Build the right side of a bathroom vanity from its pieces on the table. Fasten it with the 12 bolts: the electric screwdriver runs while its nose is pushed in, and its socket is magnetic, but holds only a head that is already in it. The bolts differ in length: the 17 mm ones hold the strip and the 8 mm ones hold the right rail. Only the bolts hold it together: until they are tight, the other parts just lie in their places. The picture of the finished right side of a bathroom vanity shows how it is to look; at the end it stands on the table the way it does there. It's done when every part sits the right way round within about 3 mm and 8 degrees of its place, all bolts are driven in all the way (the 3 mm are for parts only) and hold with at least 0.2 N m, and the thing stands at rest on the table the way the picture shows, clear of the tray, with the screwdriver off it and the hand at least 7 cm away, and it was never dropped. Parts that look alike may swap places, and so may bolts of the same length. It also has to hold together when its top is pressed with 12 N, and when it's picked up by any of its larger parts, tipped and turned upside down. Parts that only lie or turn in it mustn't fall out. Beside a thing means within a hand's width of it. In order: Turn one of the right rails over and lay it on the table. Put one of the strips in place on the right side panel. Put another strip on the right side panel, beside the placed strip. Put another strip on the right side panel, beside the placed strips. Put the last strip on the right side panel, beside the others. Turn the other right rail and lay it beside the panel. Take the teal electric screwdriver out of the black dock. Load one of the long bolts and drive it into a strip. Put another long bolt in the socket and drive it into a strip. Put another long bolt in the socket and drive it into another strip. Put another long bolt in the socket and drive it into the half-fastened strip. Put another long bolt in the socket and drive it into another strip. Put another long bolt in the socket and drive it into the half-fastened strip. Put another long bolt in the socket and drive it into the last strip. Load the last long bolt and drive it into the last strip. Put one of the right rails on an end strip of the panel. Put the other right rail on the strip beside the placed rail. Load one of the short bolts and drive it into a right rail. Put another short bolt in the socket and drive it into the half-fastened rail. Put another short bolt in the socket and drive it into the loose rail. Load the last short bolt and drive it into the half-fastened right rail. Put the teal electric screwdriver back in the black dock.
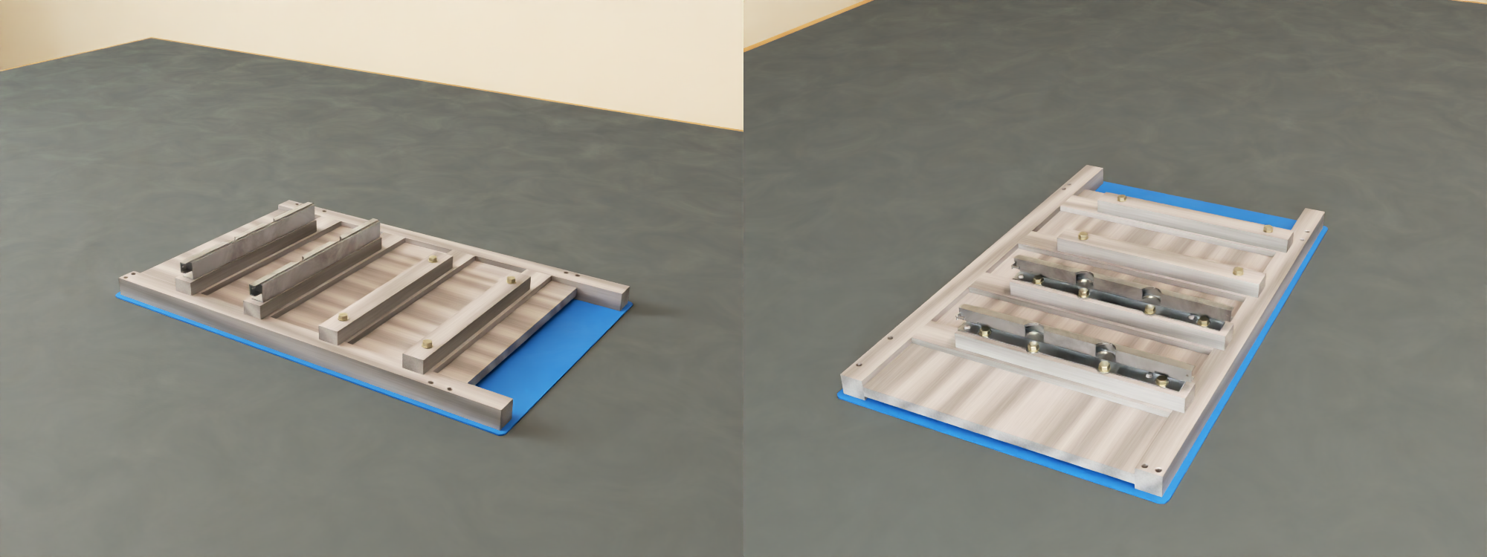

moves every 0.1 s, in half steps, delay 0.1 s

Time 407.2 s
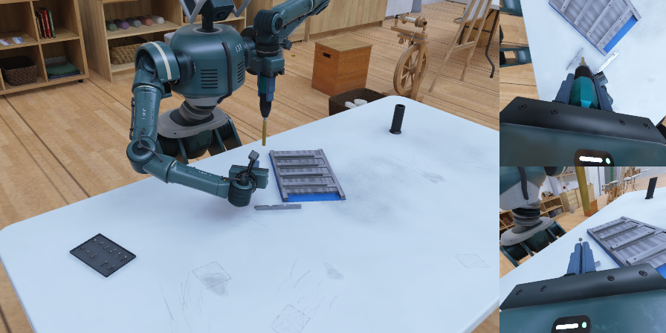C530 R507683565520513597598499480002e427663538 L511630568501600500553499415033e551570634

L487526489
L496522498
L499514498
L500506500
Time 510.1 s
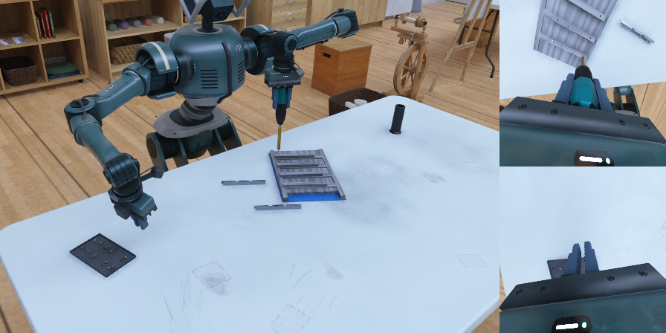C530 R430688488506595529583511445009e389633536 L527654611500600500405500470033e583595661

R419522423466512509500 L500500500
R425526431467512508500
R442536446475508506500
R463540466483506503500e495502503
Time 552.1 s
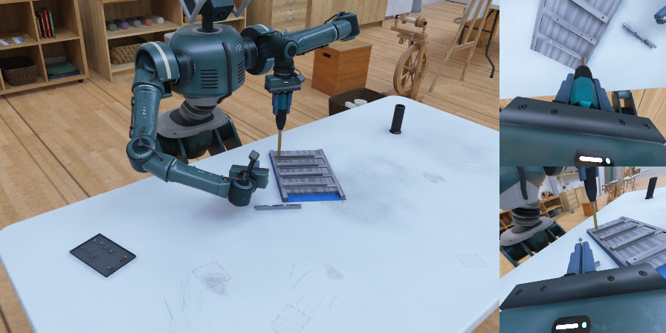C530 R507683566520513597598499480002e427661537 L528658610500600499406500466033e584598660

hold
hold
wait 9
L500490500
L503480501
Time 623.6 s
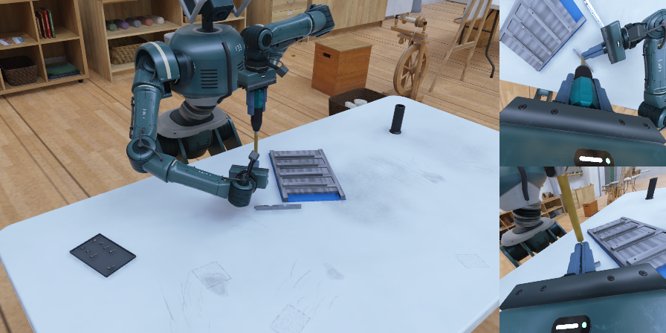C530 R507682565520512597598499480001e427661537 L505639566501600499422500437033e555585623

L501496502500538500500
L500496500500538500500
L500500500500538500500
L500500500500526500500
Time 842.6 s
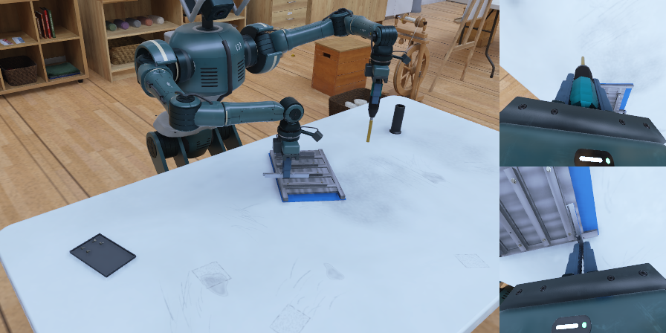C530 R532686560500600500510500401006e463627539 L606648616500600501487501401033e586601688

R536496602
R535500600
R531506594
R525514583
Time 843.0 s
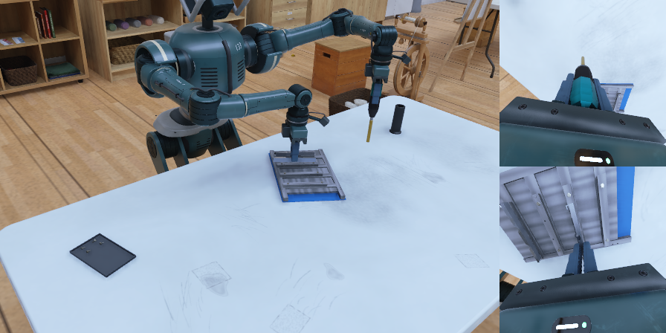C530 R539685579500600500510500401006e472627545 L606648616500600501487501401033e586601688

R520526565
R514536543
R509538523
R503534510
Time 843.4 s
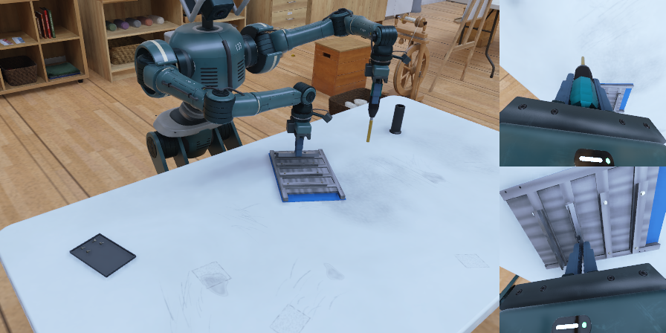C530 R544690593500600500510500401006e480630553 L606648616500600501487501401033e586601688

R501524502
R500514500
R499506498
hold
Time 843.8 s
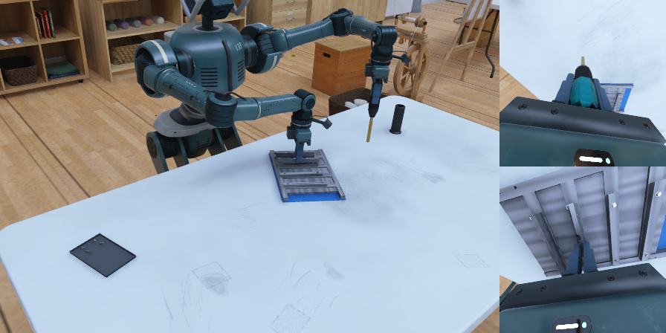C530 R544696595500600500510500401006e481633555 L606648616500600501487501401033e586601688

hold
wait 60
R500502500
R499504498
R499504498
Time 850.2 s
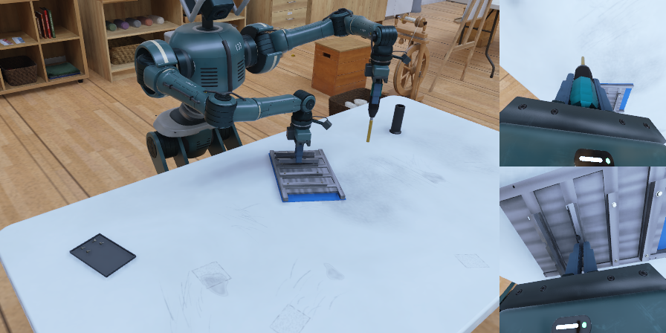C530 R544696594500600500510500401006e481633555 L606648616500600501487501401033e586601688

R498504501
R500506500
R500508500
R498508501
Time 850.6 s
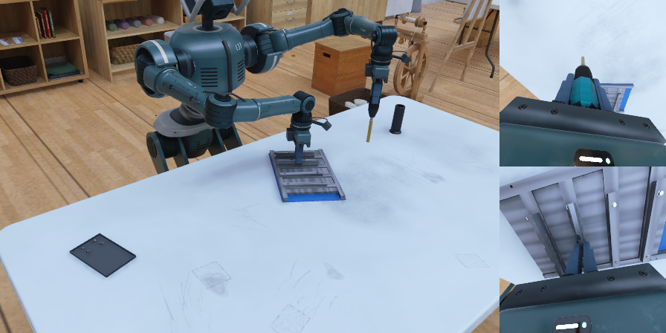C530 R544697594501600500510500401006e481634554 L606648616500600501487501401033e586601688

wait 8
R500506500
R499506498
R500504496
R500504493
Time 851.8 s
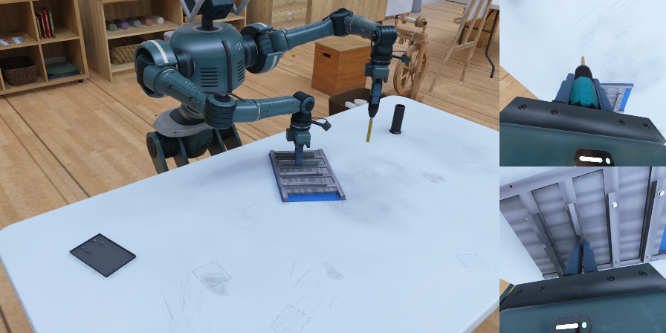C530 R544697594501600500510500401006e481634554 L606648616500600500487501401033e586601688

hold
R501504495
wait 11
R501504497
R500504500
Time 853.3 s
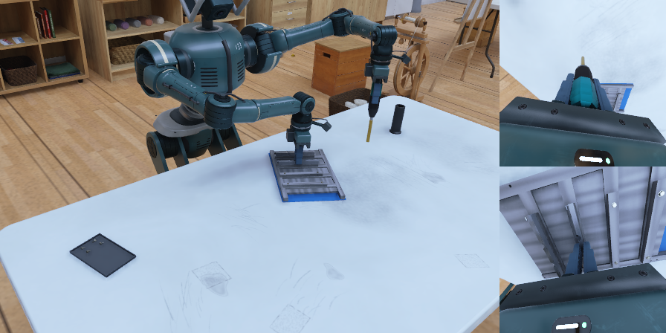C530 R544697594501600501511501401006e480634554 L606648616500600500487501401033e586601688

hold
hold
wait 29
R500504500500500500514
R500504500500500500509
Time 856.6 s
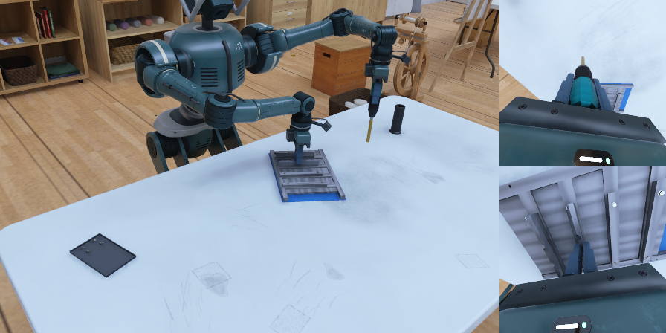C530 R544698594501600500511500401006e481634554 L606648616500600501487501401033e586601688

hold
hold
R498494501 L493496497499498498500
R500484500 L483494491500496500500
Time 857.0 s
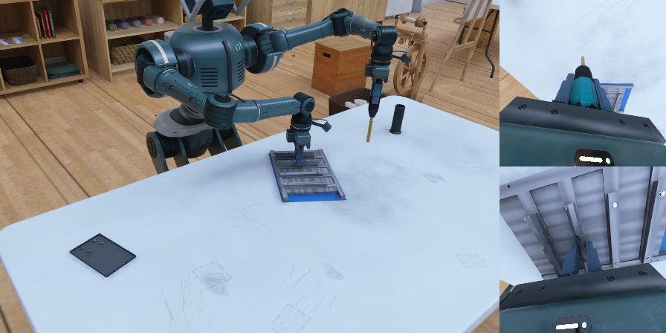C530 R544698594501600500511500401015e481634554 L606648616500600501487501401033e586601688

R496472498 L464488482500492500500e497484490
R489460493 L437480470500486500500
R471462480501496502500 L418474461500482500500
R448476461501490502500 L409470457500480500500
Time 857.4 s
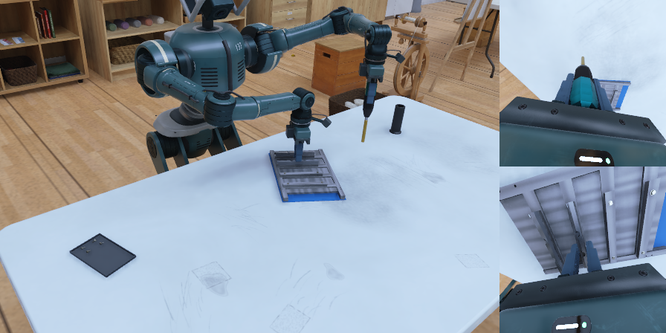C530 R543693593501600500511500401015e480632553 L598646612501600500494500400033e586598686

R426488444501488502500 L405470455500480500500e489464462
R416490438501486502500 L400470455500480500500
R412490436502486503494e414484442 L401470457500480500500
R410492435502486503500 L405474455498480501500
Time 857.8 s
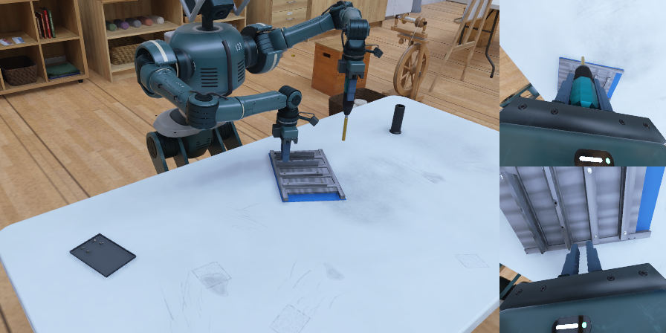C530 R527688581500600501520501402013e462628538 L575639601501600500510500401033e583589675

R407494435502484503500 L405476455498480501500
R408496436502484503500 L405478455500480500500e468470440
R411492437501486502500 L407476454500478500500
R409492438502486503500 L408476455500478500500
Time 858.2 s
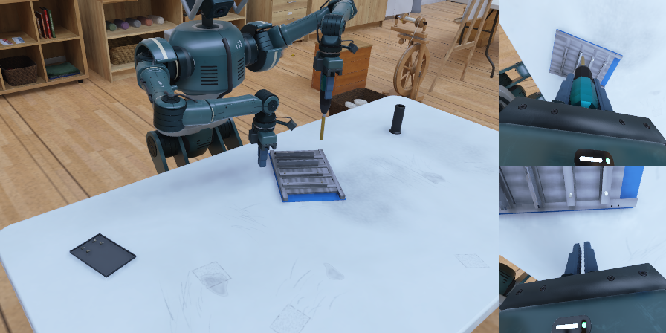C530 R510687569498600502530502405007e446627531 L558635593501600500523500403033e579583666

R412492439502484503500 L406478456498480501500e457462440
R413496441502484503500 L403482456498480501500
R411498442501486502500e395488500 L404484457500480500500
R411500437501486502500 L409484457500480500500e443472441
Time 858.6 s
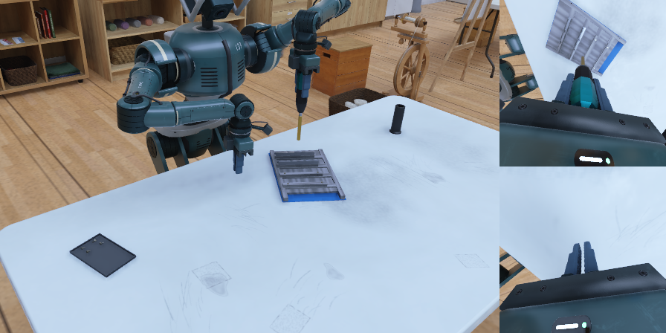C530 R491686556497600503540504409007e423626528 L538631583500600500538499407033e570575652

R410498435502486503500 L419486462500482500500
R410498435502486503500 L433486466497484499500
R409502438502486503500 L452494475498490501500
R412500436501484502500 L473492486500494500500
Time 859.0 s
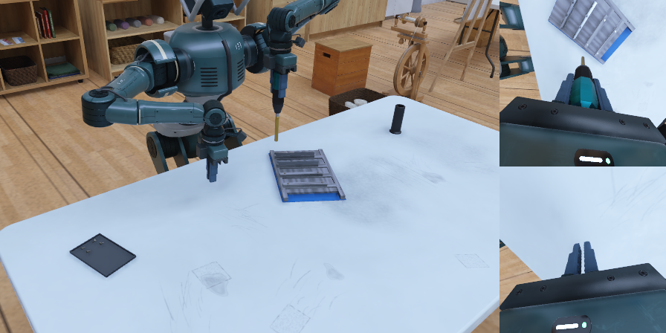C530 R471686542495600504549506413007e400624531 L520629575501600499550499413033e559571640

R412502436501484502500 L488494496500498500500
R412504439504486502500
R410508440504486502500 L500498500
R410510440501486502500
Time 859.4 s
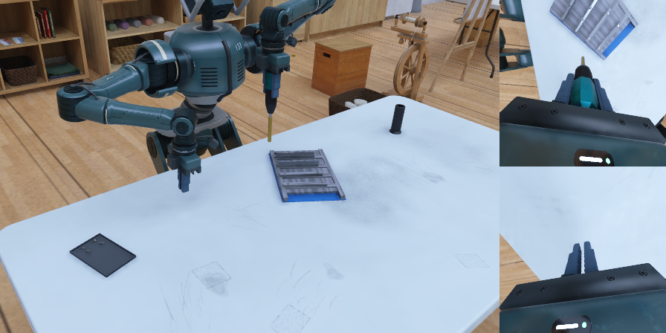C530 R452686529493600505558508419007e383624539 L516628573501600499552499415033e556570638

R409510438501484502500
R409508438501484502500
R410510440503486501500
R411510442503486501500
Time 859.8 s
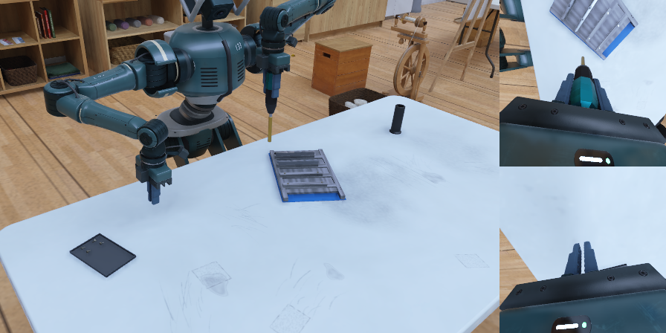C530 R433688516492599506567510426007e372624547 L516628573501600499552499415033e556570638

R413512441502484503500
R413514438502484503500
R414514440501486502500
R415514441503486501500
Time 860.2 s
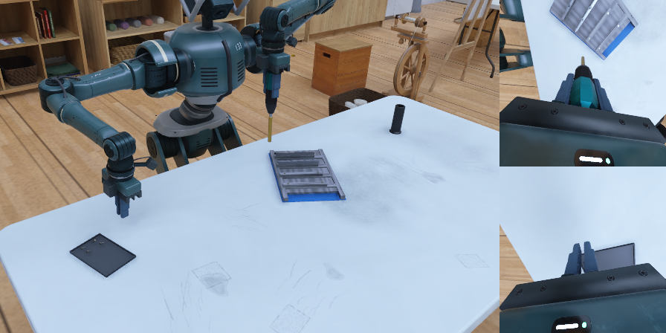C530 R414691503490599507574512434007e367624551 L516628573501600499552499415033e556570638

R428520450501488502500
R448530461500492500500
R469534476500494500500
R487530487
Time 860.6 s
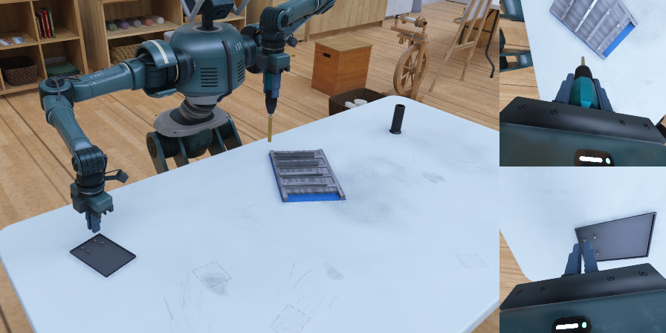C530 R399695492489599508579513441007e368624551 L516628573501600499552499415033e556570638

R497524495
R502514499
R502506499
hold
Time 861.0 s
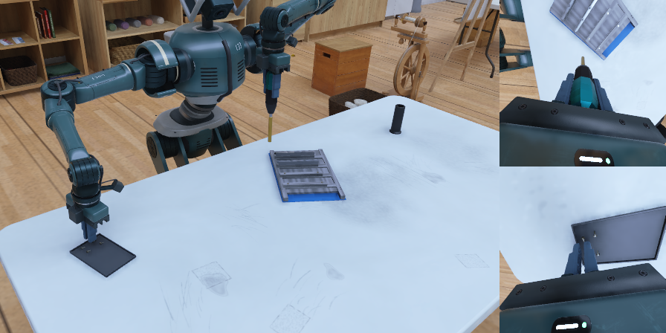C530 R397700490489599508580514442007e369625549 L516628573501600499552499415033e556570638

hold
hold
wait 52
R500500500500502500500
R499502498500510500500
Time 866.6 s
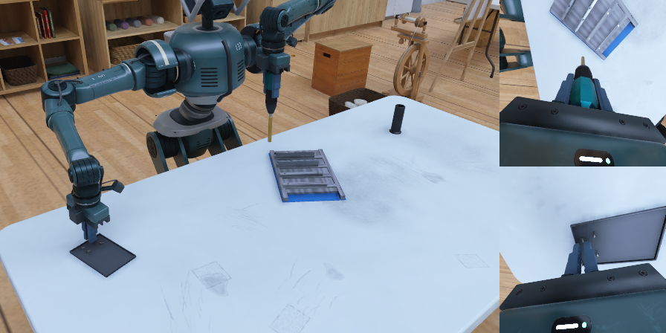C530 R397701490489599508580513442007e369625549 L516628573501600499552499415033e556570638

R499504498500514500500
R497508499
R498512501500504500500
R500512500
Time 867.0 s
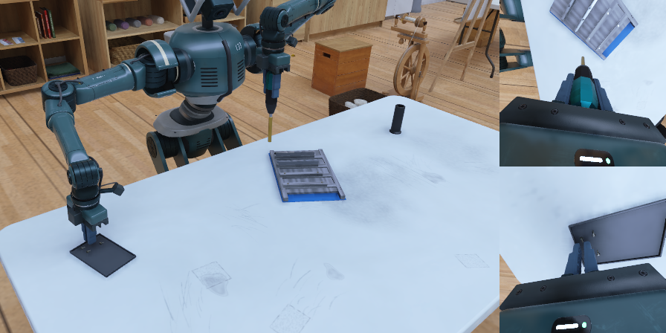C530 R397702490490599509576514437007e370625549 L516628573501600499552499415033e556570638

R502508499500500500500
R500506500
R502506499
R503502498
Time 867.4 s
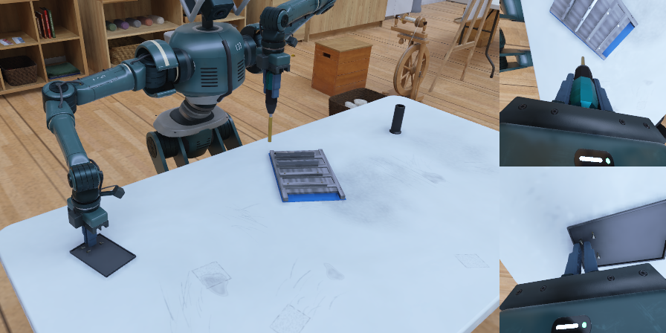C530 R397704490490599509576514436007e370626549 L516628573501600499552499415033e556570638

R506502494
R508502493
R506502494498500497500
R505504497492500491500
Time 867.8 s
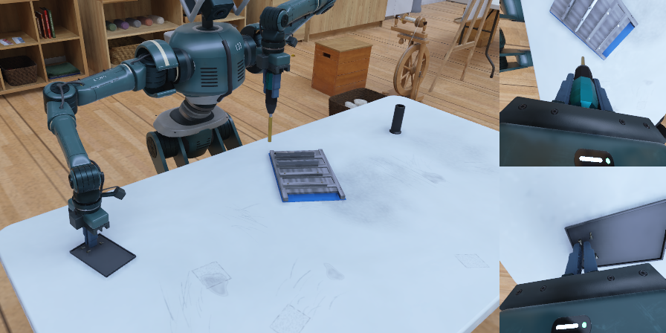C530 R398704489489599509576514436007e371626548 L516628573501600499552499415033e556570638

R502504499487500487500
R502504499487500487500
R500504500491500489500
R500504500496500493500
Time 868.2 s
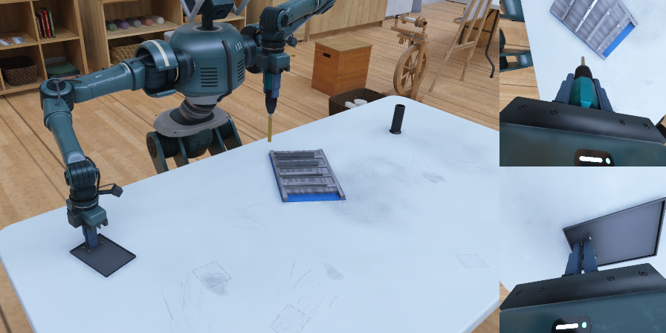C530 R398704489498600501576503436007e368625551 L516628573501600499552499415033e556570638

R500504500498500497500
hold
R500504500500500500493
hold
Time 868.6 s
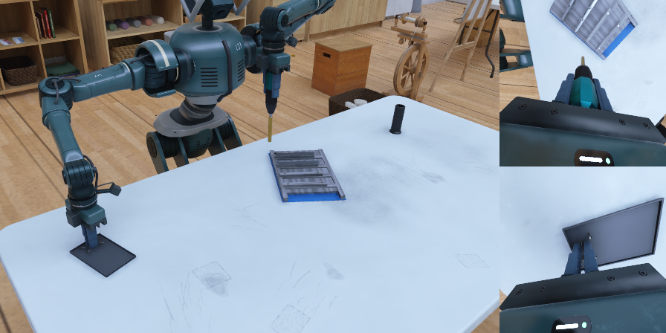C530 R398704489500600500576500436007e366625552 L516628573501600499552499415033e556570638

hold
hold
hold
hold
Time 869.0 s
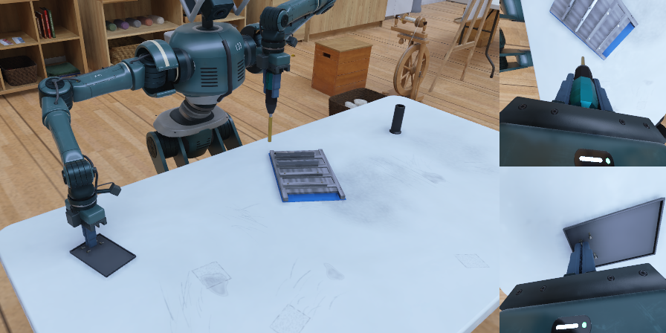C530 R398704489500600500576500436002e366625552 L516628573501600499552499415033e556570638

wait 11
R502500499
R502492499
R501476502
R503454505502500499500
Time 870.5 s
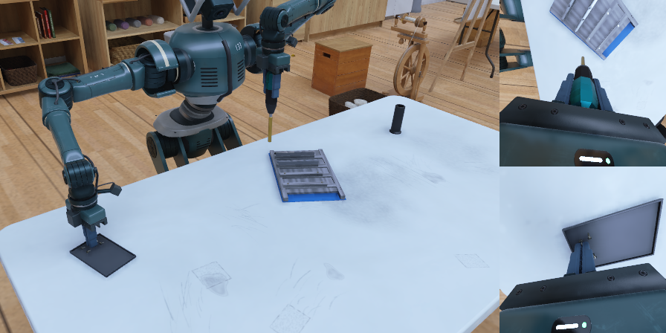C530 R399704489500600500577500436002e366625552 L516628572501600499552499415033e556570638

R517446516508498498500
R544454534515496493500
R566466551520494490500
R582476563526494489500
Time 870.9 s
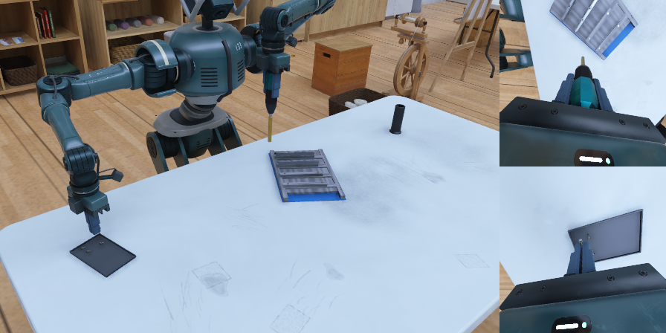C530 R403694492503600505577501437002e365623554 L516628573501600499552499415033e556570638

R589482566529494487500
R592484564530494484500
R594482563528494485500e528498474
R594480563528494485500 Le498498501
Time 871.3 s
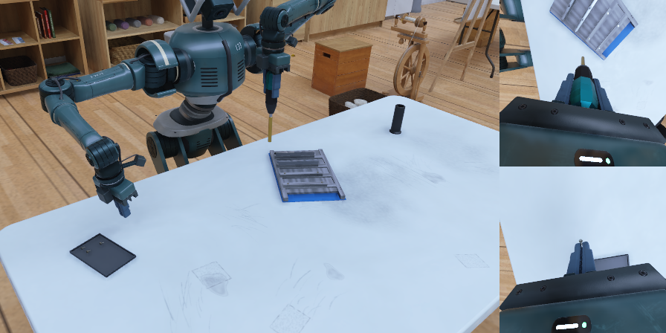C530 R421690506511596524581505441002e368624550 L516628573501600499552499415033e556570638

R595482564527492483500e532500471
R595484564529494482500 Le497504502
R595484564527494483500e535500472
R592488568527494483500
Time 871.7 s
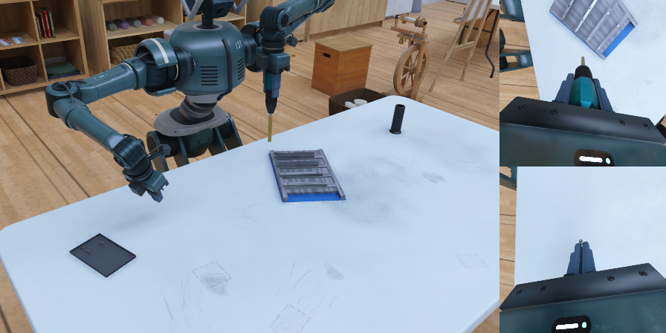C530 R441686519520587544584508447002e375625544 L516628572501600499552499415033e556569638

R590482565526496482500
R588488564526496482500
R591490562526496482500e546512472
R591494562526496482500
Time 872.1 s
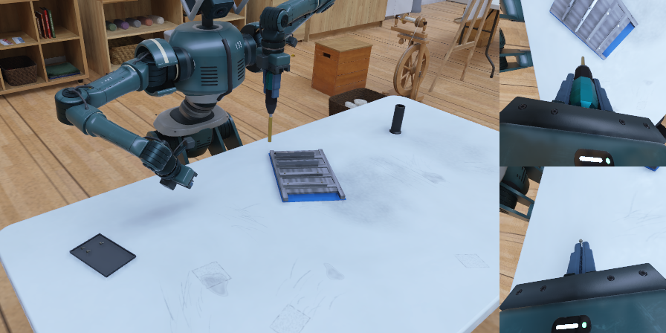C530 R461683533528574561587507452002e383627539 L516628573501600499552499415033e556569638

R590494560526496482500
R591496562528496481500
R591500562528496481500
R590500560526498482500
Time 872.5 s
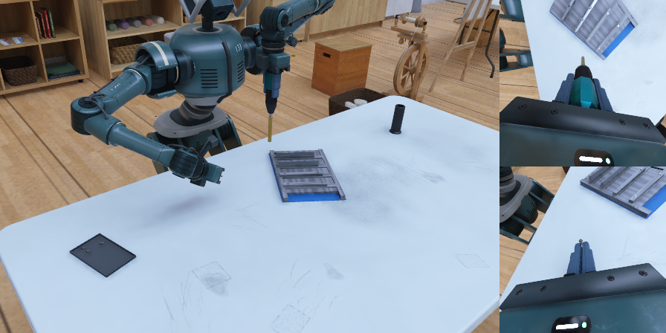C530 R483682549534553577590504457002e399634532 L516628573501600499552499415033e556571638

R585500559525498483500
R577500554522498482500e560534494
R567502546518500484500
R551502535514500489500
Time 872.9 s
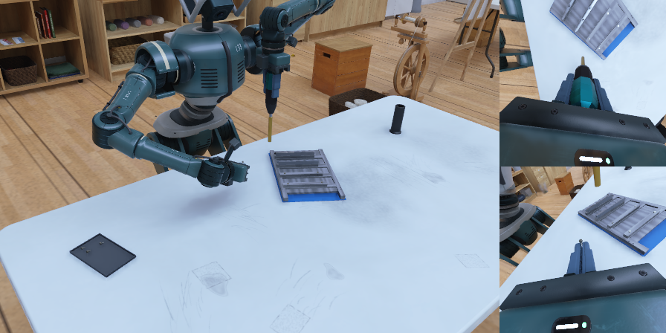C530 R499682559538536585591501459002e409640531 L516628573501600499552499415033e556570638

R533502524510500494500
R519500512
R508500505502500499500
hold
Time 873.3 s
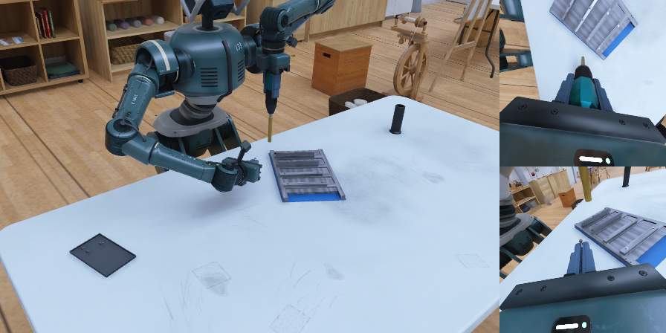C530 R507682565539527588591499459002e415644531 L516628573501600499552499415033e556570638

hold
hold
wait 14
L495498496
L487498489
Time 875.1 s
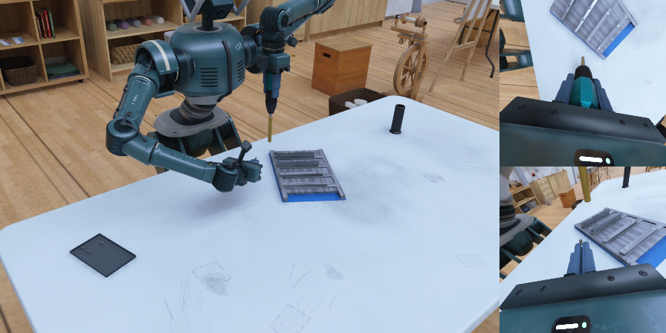C530 R507682565539527588591499459002e415644531 L516628572501600499552499415033e556570638

L474502481
L465514472
L465526472
L475530478
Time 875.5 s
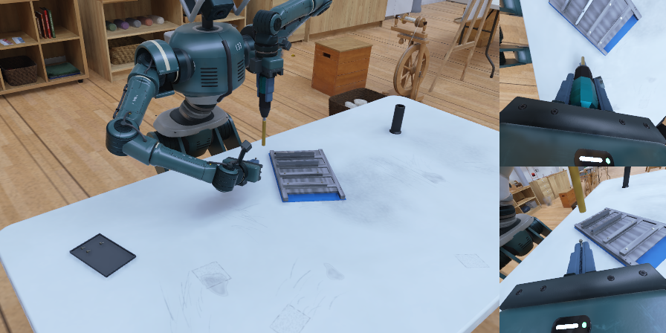C530 R507682565539527588591499459002e415644531 L510630568501600499552499415033e552571633

L486526488
L495520496
L499512498
hold
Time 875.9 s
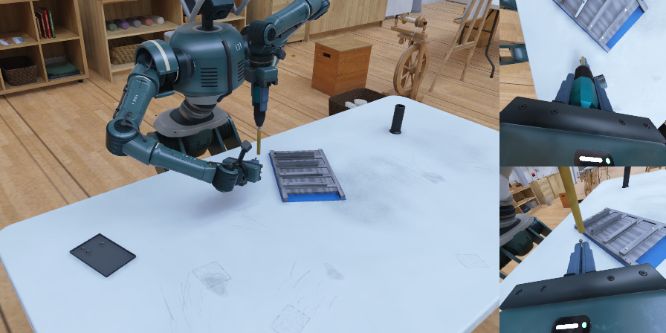C530 R507682565539527588591499459002e415644531 L508636565501600499552499415033e550573629

L500500500
hold
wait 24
L496500498
L492502495
